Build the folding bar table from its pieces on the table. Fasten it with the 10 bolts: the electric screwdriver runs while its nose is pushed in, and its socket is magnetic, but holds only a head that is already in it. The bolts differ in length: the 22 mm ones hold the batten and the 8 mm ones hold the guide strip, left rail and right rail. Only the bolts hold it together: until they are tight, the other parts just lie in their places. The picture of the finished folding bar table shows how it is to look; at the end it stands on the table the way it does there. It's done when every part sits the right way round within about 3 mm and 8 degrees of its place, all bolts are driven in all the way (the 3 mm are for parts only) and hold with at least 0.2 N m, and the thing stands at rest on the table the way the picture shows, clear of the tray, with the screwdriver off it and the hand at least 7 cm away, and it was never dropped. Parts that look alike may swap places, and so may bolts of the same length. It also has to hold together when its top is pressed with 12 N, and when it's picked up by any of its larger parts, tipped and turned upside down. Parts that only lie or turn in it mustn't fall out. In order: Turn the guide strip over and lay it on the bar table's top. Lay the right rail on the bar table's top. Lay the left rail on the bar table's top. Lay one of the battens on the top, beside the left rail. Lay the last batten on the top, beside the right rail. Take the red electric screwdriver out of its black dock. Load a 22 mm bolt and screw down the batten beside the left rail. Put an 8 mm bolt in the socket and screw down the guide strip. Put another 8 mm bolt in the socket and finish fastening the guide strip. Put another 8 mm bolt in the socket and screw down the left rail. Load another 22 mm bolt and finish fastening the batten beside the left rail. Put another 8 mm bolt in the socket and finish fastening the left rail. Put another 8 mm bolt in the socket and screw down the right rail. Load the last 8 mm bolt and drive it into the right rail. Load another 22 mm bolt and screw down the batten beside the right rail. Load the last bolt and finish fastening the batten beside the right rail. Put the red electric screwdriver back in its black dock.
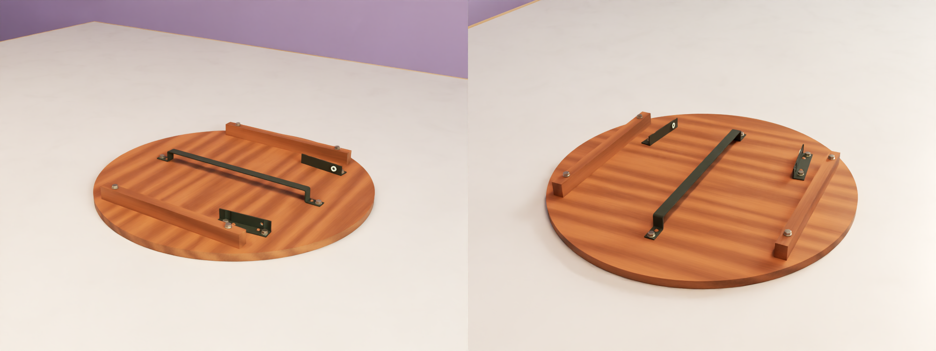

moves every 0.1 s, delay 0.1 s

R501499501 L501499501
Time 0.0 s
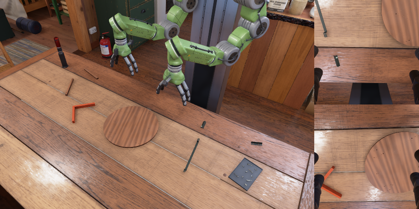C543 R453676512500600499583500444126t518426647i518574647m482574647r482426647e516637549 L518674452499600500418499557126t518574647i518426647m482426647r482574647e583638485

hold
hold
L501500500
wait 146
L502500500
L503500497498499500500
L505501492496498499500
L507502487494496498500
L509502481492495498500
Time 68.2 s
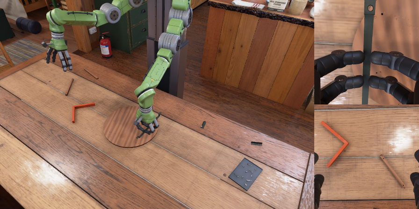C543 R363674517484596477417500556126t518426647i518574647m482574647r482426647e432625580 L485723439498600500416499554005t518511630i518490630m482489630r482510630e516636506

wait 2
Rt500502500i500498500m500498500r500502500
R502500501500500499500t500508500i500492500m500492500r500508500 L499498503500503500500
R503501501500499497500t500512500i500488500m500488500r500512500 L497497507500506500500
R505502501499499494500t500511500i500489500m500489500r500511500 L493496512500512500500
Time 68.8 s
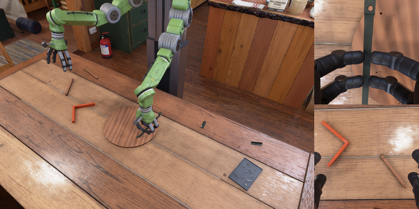C543 R363674517485596477417500556120t518432647i518568647m482568647r482432647e432625580 L485722440498600500417499556005t518511630i518490630m482489630r482510630e516636506

R507503502498498491500t500508500i500489500m500489500r500511500 L490495517500518500500
R510504502498498488500t500506500i500489500m500489500r500511500 L486492523500525501500
R512505501498497486500t500505500i500489500m500489500r500511500e488501495 L483491528501530501500
R513507501497497485500t500505500i500489500m500489500r500511500 L481491530501533501500
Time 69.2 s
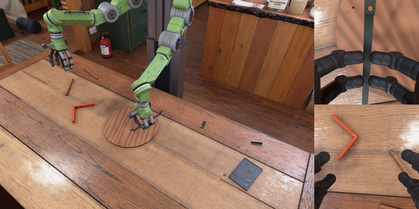C543 R367676517499597474416513553095t518443647i518554647m482554647r482446647e429623580 L480720448498600500437499578005t518511630i518490630m482489630r482510630e516636511

R514508502497497484500t500507500i500489496m500489496r500511496 L480491531500534500500
R515507501496498483500t500508499i500489491m500489491r500511491 L480490531500535500500
R515508501496498483500t500509500i500488486m500488486r500512486 L481491531501535500500
R515508501495498484500t500509496i500489488m500489488r500511488 L481491531501535501500m500503498
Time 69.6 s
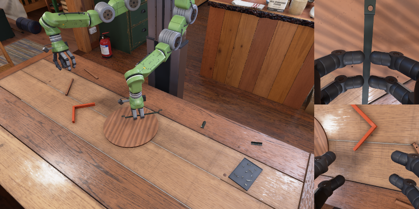C543 R374679517525592470421537548067t518453647i518536638m482536638r482464638e423622578 L471716462498600501488499599005t518511630i518490630m482489630r482510630e517638521

R515508502495498484500t500509492i500489492m500489492r500511492 L480491531501535501500
R515508502494499484500t500509489i500490497m500490497r500510497 L480491531501535501500
R516508501493500484500t500511488i500490499m500490499r500510499 L481490531501535501500
R516508501493500484500t500510492i500488500m500488500r500512500 L481490531501535501500
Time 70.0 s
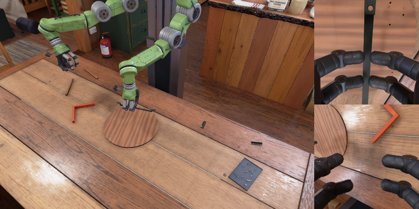C543 R381682517546581463431558543041t518466635i518524631m482524631r482476631e419622578 L463712474498600502538499593005t518511630i518490630m482489630r482510630e518637526

R516508501492500485500t500508496i500495500m500495500r500505500 L481490531501535500500
R516508502492501485500t500506499i500495500m500495500r500505500 L481490531500535500500
R516509502492501485500t500505500e493510502 L481490531500535501500
R516509502491502486500t500507500 L481490531501535501500
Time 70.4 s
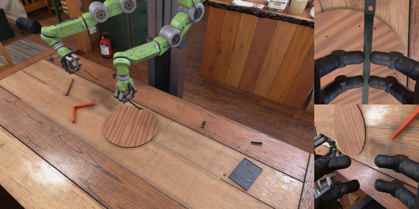C543 R386685517560567456444574537026t518475631i518517631m482517631r482483631e416622578 L456708485499600502574499567005t518511630i518490630m482489630r482510630e518637529

R516509501490503486500t500507500e496514504 L481491531501535501500
R516508501490503486500t500506500e498514504 L480490530500535501500e493496502
R517509502490503486500t500501499i500498499m500498499r500502499 L481491531500534500500
R517509502490504487500t500504497i500492496m500492496r500508496e501515505 L480489530500534501500
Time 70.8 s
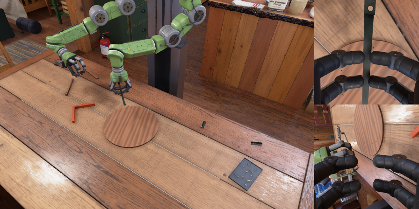C543 R393688517569547446462588527017t518483631i518515631m482515631r482485631e415628579 L447705498499600503597500523005t518511630i518490630m482489630r482510630e517638531

R517509502490505488500t500508495i500487493m500487493r500513493 L481490530501535501500
R518509502489506488500t500502501i500502501m500502501r500498501e506519506 L482490530501535501500
R518508501489506488500t500499502 L482490530500535501500e488495503
R518510501490507489500e507518505 L482491530500534501500
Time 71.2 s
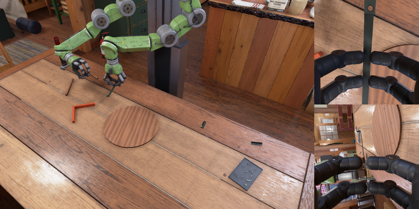C543 R399691518572525435480597516006t518487629i518509628m482510628r482490628e416634582 L439701510499600503596502473005t518511630i518490630m482489630r482510630e514638532

R516507501490507490500 L482490528500533501500
R516508502491506491500e509517505 L485493525500528500500
R512505501492505493500 L487492521500523500500e489495503
R510505501495504495500 L492495515500516501500
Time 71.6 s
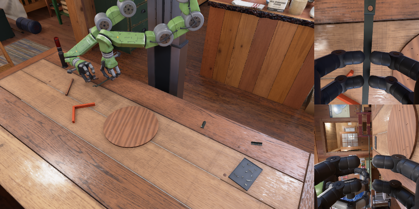C543 R405694518568506427494600503014t518485630i518515630m482515630r482485631e419641584 L431697521500600503575502434005t518511630i518490630m482489630r482510630e509637534

R506502500497503497500 L496496509500511501500
R505501500 L499499504
L500499502m500503499
R501500500499500500500
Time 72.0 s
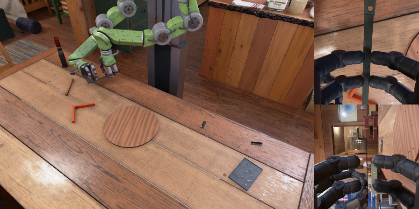C543 R407695518565501424498600500014t518485630i518515631m482515631r482485631e420643584 L429696524500600502566502425005t518511630i518490630m482489630r482510630e506636534

hold
R501499501500500500500
hold
hold
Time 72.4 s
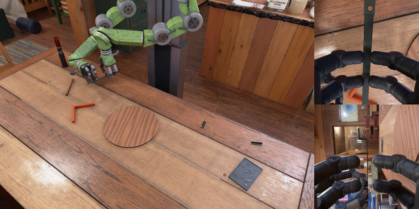C543 R407695518565500424499600499014t518485630i518515631m482515631r482485631e419643584 L429696524500600503566502425005t518511630i518490630m482489630r482510630e506636534

hold
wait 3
Lm500503498
hold
hold
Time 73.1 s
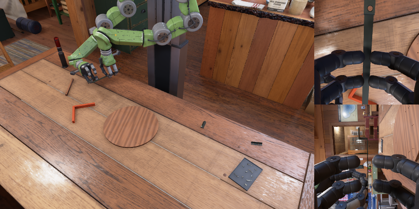C543 R407695518565500424499600499014t518485630i518515631m482515631r482485631e420643584 L429696524500600503566502425005t518511630i518490630m482489630r482510630e506636534

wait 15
R502500499
R503500497
R506500493e508506500
R509500489501500500500e514510500
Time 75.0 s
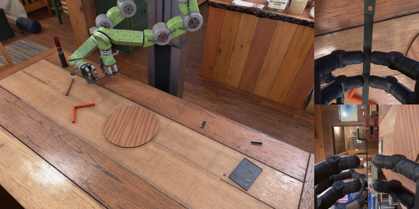C543 R407695517565500424499600499014t518485630i518515631m482515631r482485631e420643584 L429696524500600503566502425005t518511630i518490630m482489630r482510630e507636534

R512500487
R513499486e514508500
R512499486 Le499496500
R510500489
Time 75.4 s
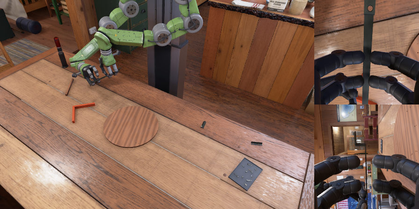C543 R412695511566501424499600500014t518485630i518515631m482515631r482485631e426647584 L429696524500600503566502425005t518511630i518490630m482489630r482510630e506637534

R507499493
R505501496501501500500
R503499498 L501499500
hold
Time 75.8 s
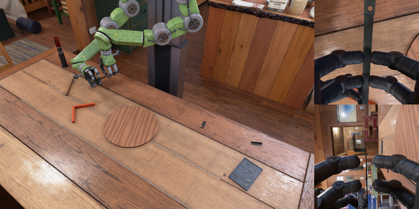C543 R414695509565502424499600501014t518485630i518515631m482515631r482485631e428647583 L429696524500600503566502425005t518511630i518490630m482489630r482510630e506636534

hold
hold
R501500500
hold
hold
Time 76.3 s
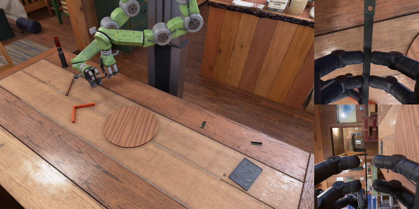C543 R414695509565502424499600501014t518485630i518515631m482515631r482485631e428647583 L429696524500600503566502425005t518511630i518490630m482489630r482510630e507636534

hold
Rt500502500i500499500m500499500r500501500
Rt500506500i500495500m500495500r500505500
hold
Rt500504500i500495500m500495500r500505500
Rt500503500i500495500m500495500r500505500
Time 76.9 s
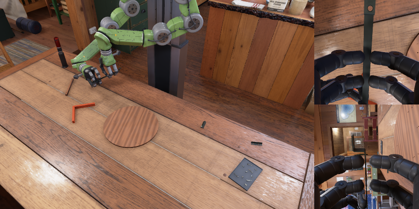C543 R414695509565502424499600501004t518490630i518511631m482511631r482489631e428647583 L429696524500600503566502425005t518511630i518490630m482489630r482510630e507636534

Rt500503500i500495500m500495500r500505500
Rt500503500i500495500m500495500r500505500
Rt500499499i500499499m500499499r500501499
Rt500501498i500496497m500496497r500504497
Rt500502498i500495496m500495496r500505496
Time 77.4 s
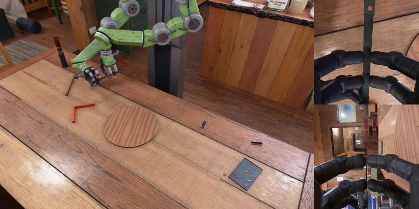C543 R414695509565502424499600501000t518492631i518507631m482507631r482493631e428647583 L429696524500600503566502425005t518510630i518490630m482490630r482510630e506636534

Ri500496497m500496497
hold
Ri500497498m500497498
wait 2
Rt500503499i500495498m500495498r500506497
Rt500506497i500491495m500491495r500510494
Rt500507495i500488492m500488492r500513491
Rt500507495m500488492
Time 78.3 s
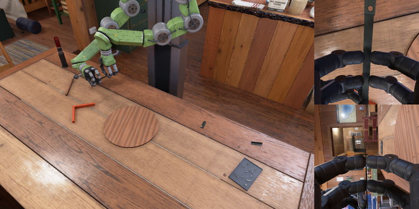C543 R414695508565502424499600501000t518493630i518506630m482506630r482493630e428647583 L429696524500600503566502425005t518511630i518490630m482489630r482510630e506636534

Lt500500501
hold
hold
Lt500499499m500503499r500497499
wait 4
Lt500502499i500499499m500500499r500500499
Lt500506500i500494500m500495500r500506500
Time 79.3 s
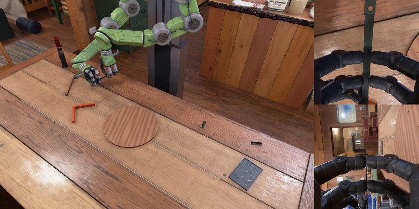C543 R414695508565502424499600501000t518494629i518506630m482506630r482493630e428647583 L429696524499600503566502425004t518510630i518490630m482489630r482510630e507636534

Lt500510501i500490501m500490501r500510501
Li500490501r500510501
Li500494501
Lt500502500
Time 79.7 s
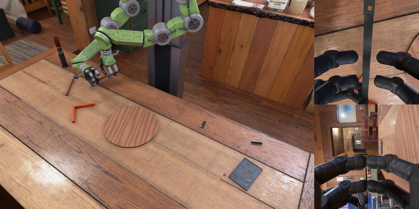C543 R414695509565502424499600501000t518494629i518506630m482506630r482493630e428647583 L429696524499600503566502425023t518520631i518481630m482481631r482519631e507636534

hold
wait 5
L502496500
L502492500
L501485500
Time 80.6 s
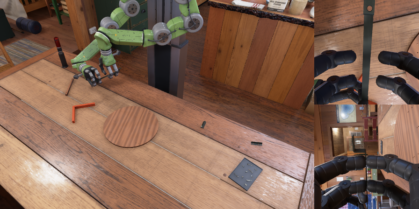C543 R414695508565502424499600501000t518494629i518506630m482506630r482493630e428647583 L429696524500600503566502425026t518521631i518479631m482479631r482521631e507636534

Rt500506496r500513491 L502479500
L501475500
L502476500
Ri500488493 L501481500e497497499
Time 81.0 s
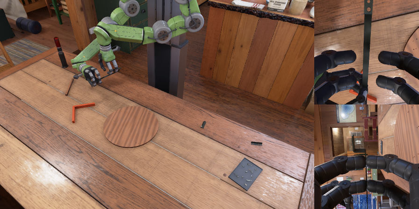C543 R414695509565502424499600501000t518494629i518506630m482506630r482493630e428647583 L429687524499600503566502425026t518521631i518479631m482479631r482521631e506632534

L502487500
L501494500
L501497500
hold
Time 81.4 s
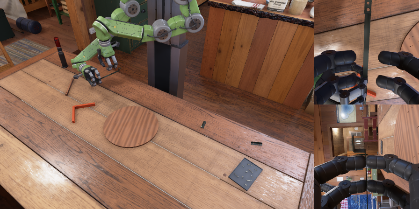C543 R414695508565502424499600501000t518493629i518506630m482506630r482493630e428647584 L429682524499600502566502425026t518521631i518479631m482479631r482521631e506632534

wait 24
L501499499500499500500t500498500i500501500m500501500r500499500
L501499497500496500500t500496499i500504499m500505498r500496499
L500499494500490500500t500493497i500509496m500509496r500491496
L500499491500484500500t500491496i500512494m500513494r500488494
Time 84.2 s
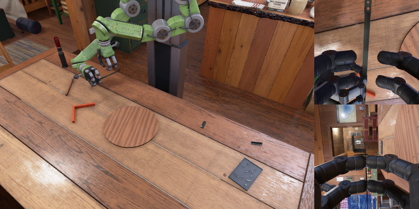C543 R414695509565502424499600501000t518493629i518506630m482506630r482493630e428647584 L429682523500600503569502427021t518518630i518482630m482482630r482519630e506631534

L499499488500478500500t500493497i500510495r500490495
L499499484500473499500t500495499i500507498m500507498r500493498
L499499481500469499500t500506504i500492505m500492505r500507505e493501494
Re498498499 L498499479500466500500t500507504
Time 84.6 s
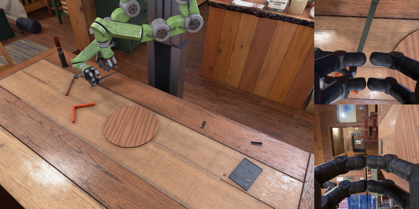C543 R414695509565502424499600501000t518493629i518506630m482506630r482493630e428648584 L428682517500600503589501454001t518510627i518493625m482493626r482508625e503630532

L498500479500465500500e494501493
L497498479500465500500
L499500480500465499500
L498498479500465500500
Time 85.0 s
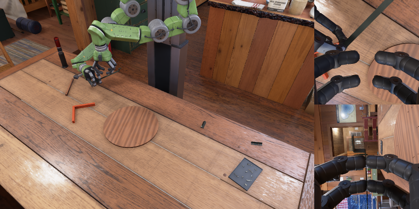C543 R414696509565502424499600501000t518493629i518506630m482506630r482493630e428647583 L427682510500600503600500497018t518517631i518483630m482484630r482516630e501630530

L498499479500466500500
L498499479500466500500
L498499480500465500500
L498499480500465500500
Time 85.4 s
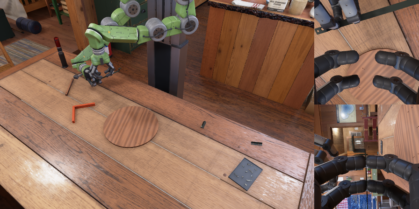C543 R414695509565502424499600501000t518493629i518506630m482506630r482493630e428647584 L426682500499600504586499550018t518517631i518483630m482484631r482516630e498626525

L498499480500465500500
L498499479499466500500
L498499479499465500500
L498499480500466500500
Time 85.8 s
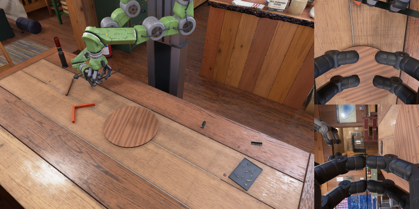C543 R414695508565502424499600501000t518493629i518506630m482506630r482493630e428647584 L425682493499600503556498583018t518517631i518483630m482484631r482516630e495623522

R502498500499499502500 L498499480500465500500
R502496499497499504500 L498499479499465500500e491496489
R503493498493499507500 L498498479499465500500e491500489
R506490497490499511500e504499500 L498498479500466500500
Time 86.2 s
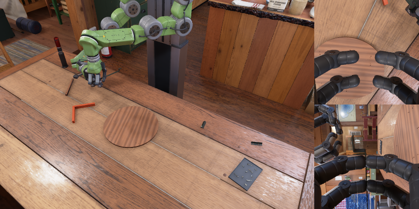C543 R414695508565502424496600499000t518493629i518506630m482506630r482493630e428647584 L423682484498600502510498600018t518517631i518483630m482484631r482516630e492620518

R508487495485498516500 L498498479500466500500e491499488
R508484493481497521500e507499501 L498498479499465500500e491503488
R510485493479497524500 L499500480499466500500
R510483492477497525500 L497497480499467500500e492499488
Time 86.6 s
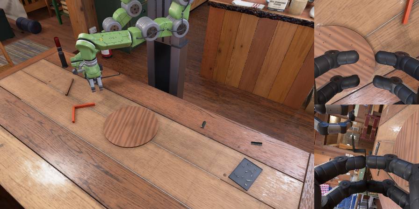C543 R417689506567502426471592476000t518493629i518506630m482506630r482493630e432647584 L421682474499600502455498589018t518517631i518483630m482484631r482516630e487620512

R510487492476497525500e505503500 L498499483499470500500
R510488492475497525500 L499499485499474500500e493500491
R510489492475497525500e502501498 L499498489499481501500
R511493493475496524500 L500500493500487500500
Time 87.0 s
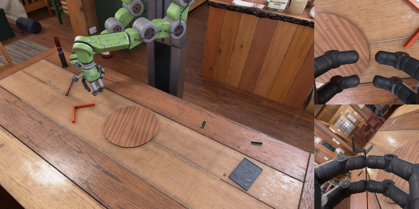C543 R422684503570502428443563447000t518493629i518506630m482506630r482493630e435649585 L420682467499600501423499564018t518517631i518483630m482484631r482516630e485620508

R510492493475497524500m500487491 L500497496500493500500
R510495493475497524500 L501500499500497500500
R510496492475497524500
R510497492474497523500r500514491
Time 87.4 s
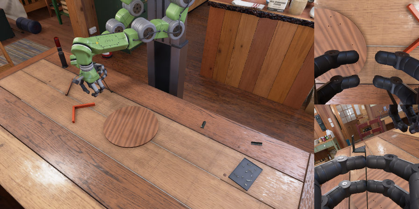C543 R426682500573502431432518429000t518493629i518506630m482506630r482493630e436651584 L420681466499600501418499557018t518517631i518483630m482484631r482516630e484618507

R510498492474497523500
R510499492474497523500
R510501492473497523500e498503495
R511503492473497523500
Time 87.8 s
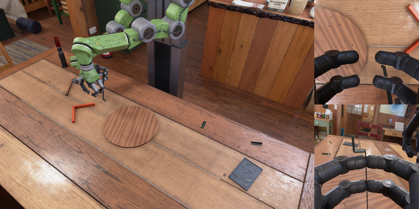C543 R430682497575501434438468428000t518493629i518506630m482506630r482493630e436653583 L420681466499600500418499557018t518517631i518483630m482484631r482516630e484618508

R510503492473498523500
R510505493473498522500
R510507493472497522500t500506497e495503492
R510509492472497521500
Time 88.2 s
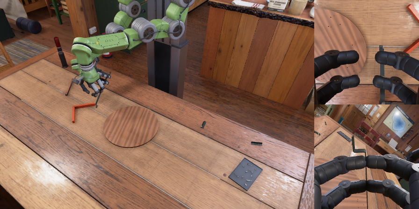C543 R433684494577500436454431444000t518493629i518506630m482506630r482493630e436655582 L420681466499600500418499557018t518517631i518483630m482484631r482516630e484618508

R510510492473498521500
R510512492473498520500t500506496e495503491
R509512493476498519500
R507511495479498516500
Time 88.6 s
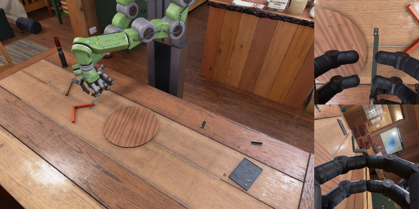C543 R437690489580498440483403481000t518493630i518506630m482506630r482493630e433657577 L420681466499600500418499557018t518517631i518483630m482484631r482516630e484618508

R505508496484499512500
R504506498490500508500
R503503499495500505500
R502501500498500502500
